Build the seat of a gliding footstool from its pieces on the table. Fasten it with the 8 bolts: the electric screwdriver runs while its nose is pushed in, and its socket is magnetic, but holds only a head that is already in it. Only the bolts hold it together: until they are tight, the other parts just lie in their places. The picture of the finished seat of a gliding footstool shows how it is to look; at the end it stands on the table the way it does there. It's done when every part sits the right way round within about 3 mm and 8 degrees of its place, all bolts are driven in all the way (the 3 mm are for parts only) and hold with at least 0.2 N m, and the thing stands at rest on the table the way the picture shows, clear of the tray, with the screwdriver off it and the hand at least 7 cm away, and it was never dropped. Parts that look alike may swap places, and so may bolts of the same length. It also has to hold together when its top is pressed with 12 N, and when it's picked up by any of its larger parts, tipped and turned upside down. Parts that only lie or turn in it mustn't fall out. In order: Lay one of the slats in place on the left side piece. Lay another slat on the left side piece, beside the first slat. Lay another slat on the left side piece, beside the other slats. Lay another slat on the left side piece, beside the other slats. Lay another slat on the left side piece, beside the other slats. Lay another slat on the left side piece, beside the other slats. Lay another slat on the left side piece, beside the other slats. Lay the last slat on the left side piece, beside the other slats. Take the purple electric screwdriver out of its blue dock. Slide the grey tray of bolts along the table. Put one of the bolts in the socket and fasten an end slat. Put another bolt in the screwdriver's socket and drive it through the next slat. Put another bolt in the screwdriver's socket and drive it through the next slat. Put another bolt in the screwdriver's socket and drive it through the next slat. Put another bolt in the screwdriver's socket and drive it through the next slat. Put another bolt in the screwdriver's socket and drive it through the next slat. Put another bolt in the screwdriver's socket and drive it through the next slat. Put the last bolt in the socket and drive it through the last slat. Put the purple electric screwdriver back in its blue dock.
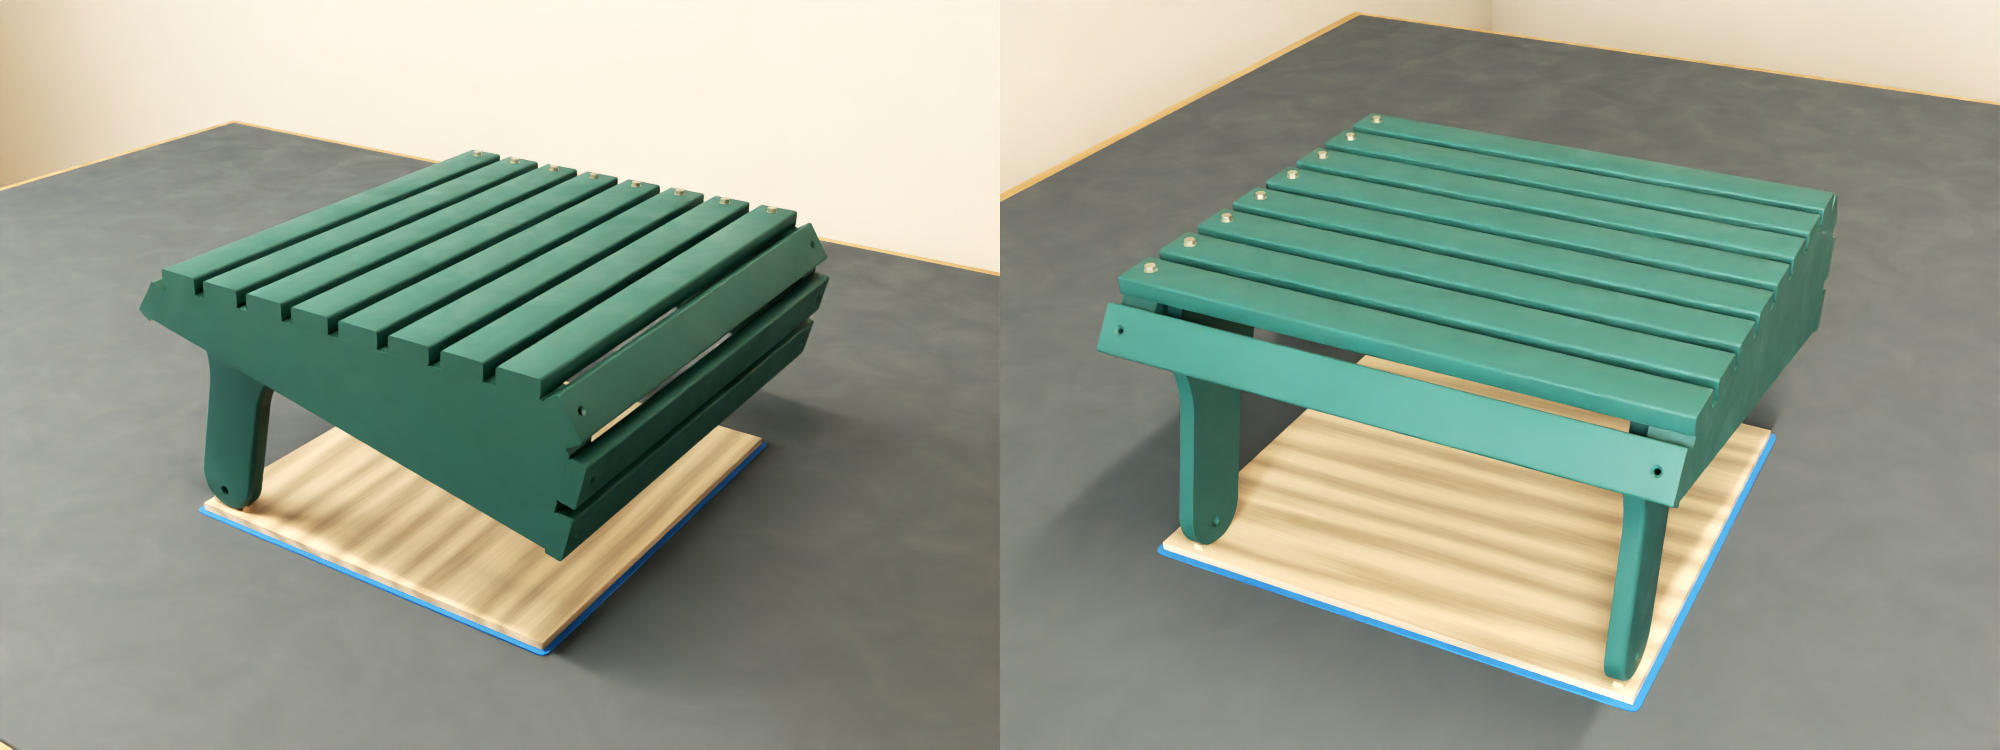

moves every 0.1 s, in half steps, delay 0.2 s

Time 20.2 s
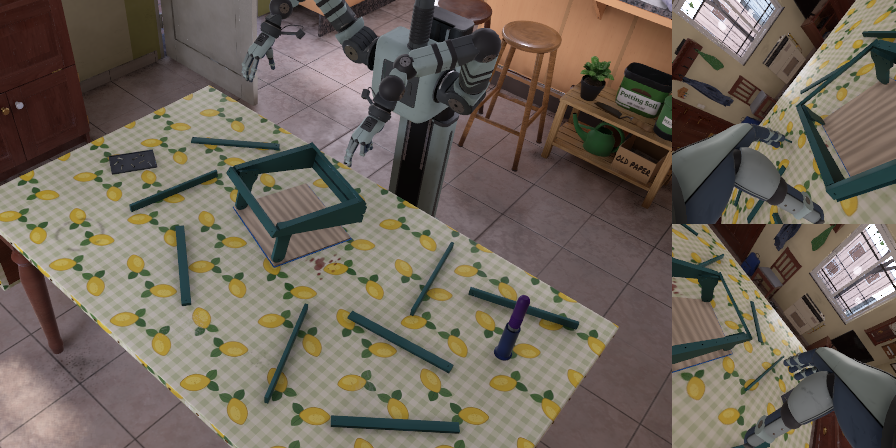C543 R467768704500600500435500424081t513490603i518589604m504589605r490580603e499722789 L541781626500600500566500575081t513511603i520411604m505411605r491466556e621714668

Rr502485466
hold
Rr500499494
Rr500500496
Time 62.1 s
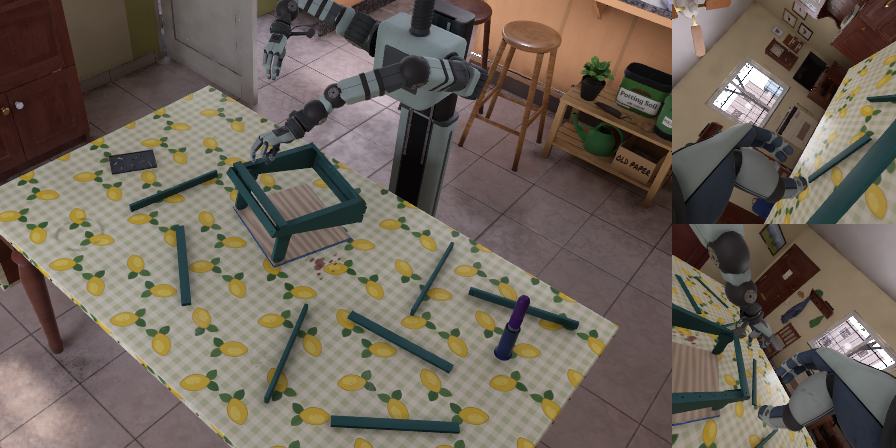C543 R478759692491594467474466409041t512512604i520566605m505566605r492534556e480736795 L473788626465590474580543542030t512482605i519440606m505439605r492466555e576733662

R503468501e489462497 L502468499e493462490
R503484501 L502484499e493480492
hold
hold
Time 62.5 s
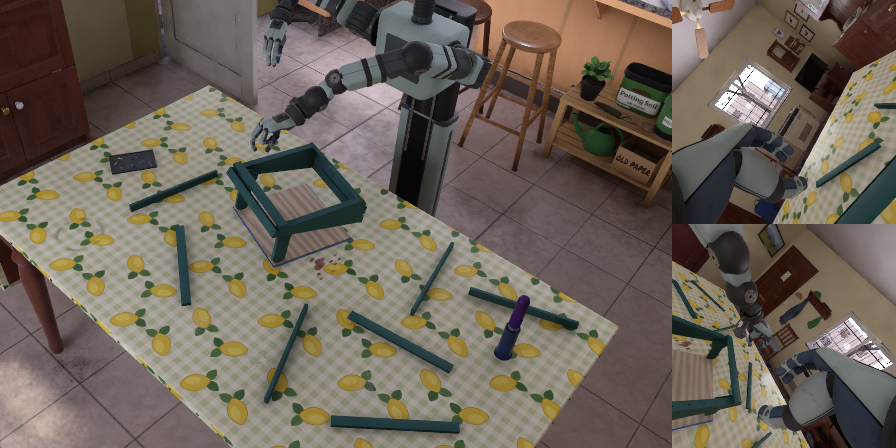C543 R478749692491594467474466409041t512512604i520566605m505566605r492534556e480727795 L473779626465590474580543542030t512482605i519440606m505439605r492466555e576723662

hold
hold
hold
hold
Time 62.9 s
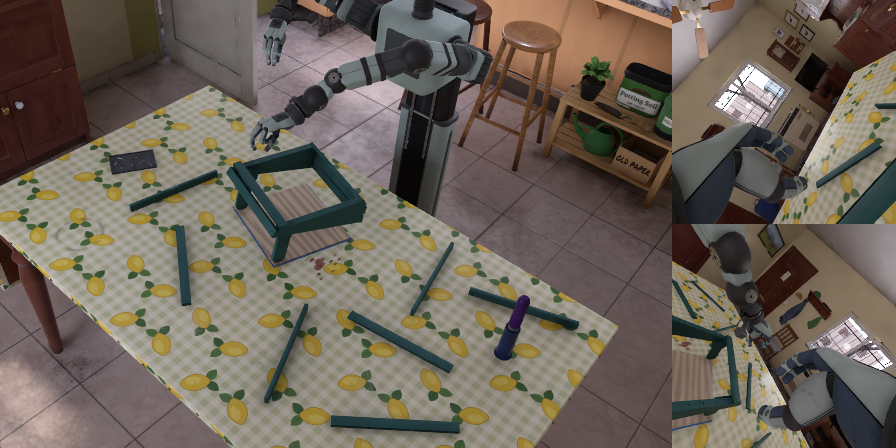C543 R477749692491594467474466409041t512512604i520566605m505566605r492534556e480725796 L472778626465590474580543542030t512482605i519440606m505439605r492466555e575721661

B501500501
B506498505
B515495511
B524492518
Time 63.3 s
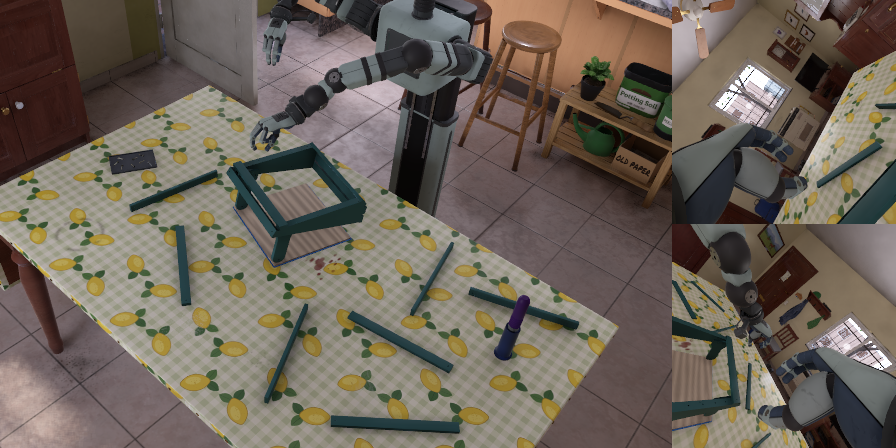C543 R478749692491594467475466409041t512512604i520566605m505566605r492534556e480725796 L473778625465590474580543542030t512482605i519440606m505439605r492466555e575721661

B532490524
B539488529
B545487533
B549486537
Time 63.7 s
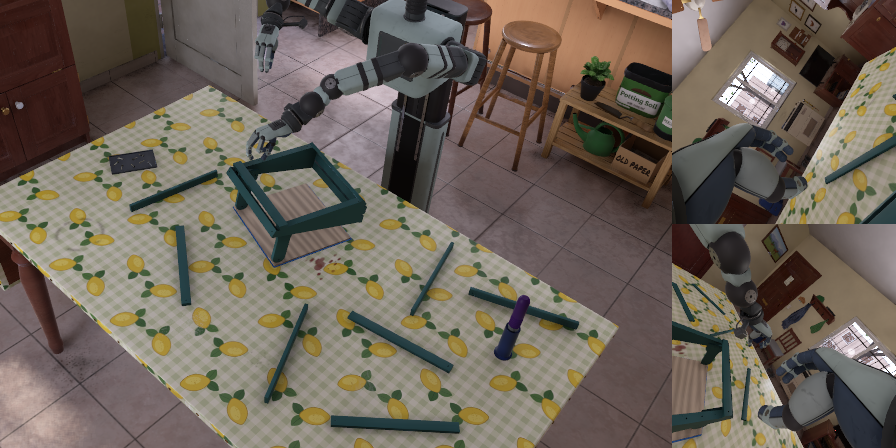C543 R472749679493594467480466408041t512512604i520566605m505566605r492534556e470725785 L471778612467590472577543547030t512482605i519440606m505439605r492466555e571722655

B552485540
B554484541
B554484540
B552485539
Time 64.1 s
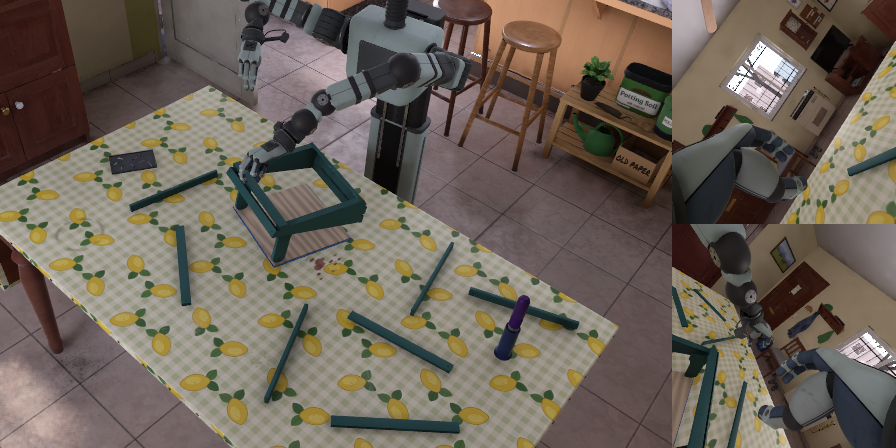C543 R463749653497594466490466406041t512512604i520566605m505566605r492534556e450725760 L469778587470590469572543555030t512482605i519440606m505439605r492466555e565722642

B548486537
B543487533
B537489528
B530491523
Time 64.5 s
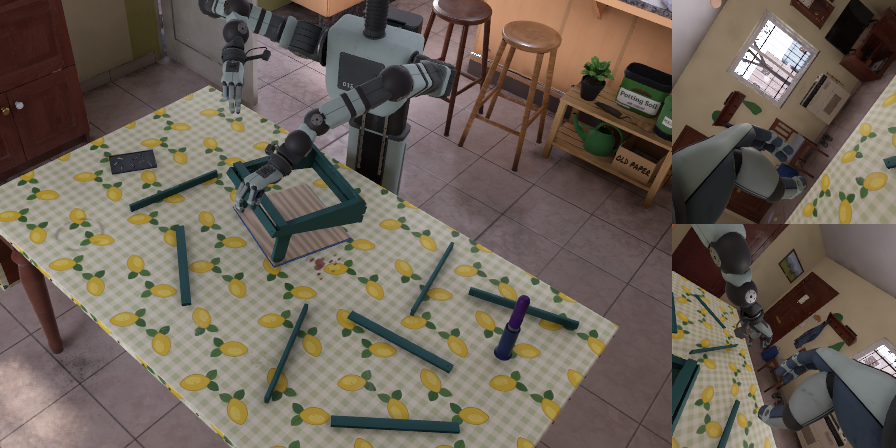C543 R456749626501594466500466406041t512512604i520566605m505566605r492534556e431725730 L469778561474590466565543563030t512482605i519440606m505439605r492466555e560721626

B522493517
B513495510
hold
hold
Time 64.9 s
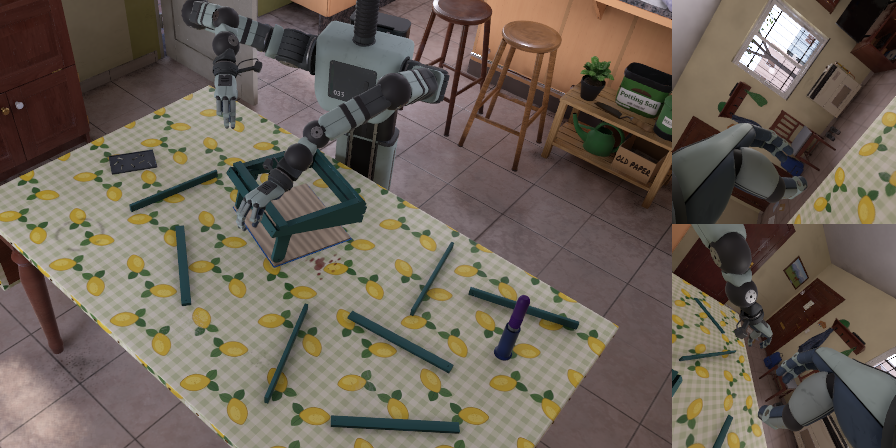C543 R454749611503594466506466406041t512512604i520566605m505566605r492534556e422725711 L472778547476590464561543567030t512482605i519440606m505439605r492466555e557721616

hold
hold
hold
hold
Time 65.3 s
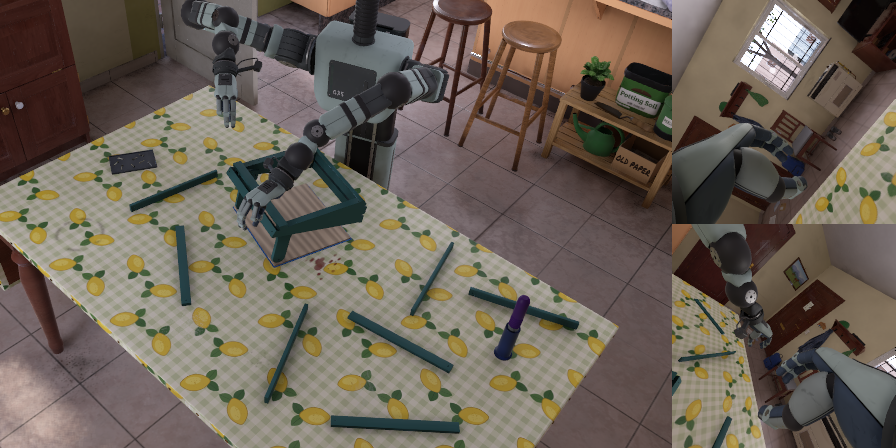C543 R455748612503594466507466406041t512512604i520566605m505566605r492534556e421725710 L472777548476590464561543567030t512482605i519440606m505439605r492466555e557721615

hold
hold
hold
hold
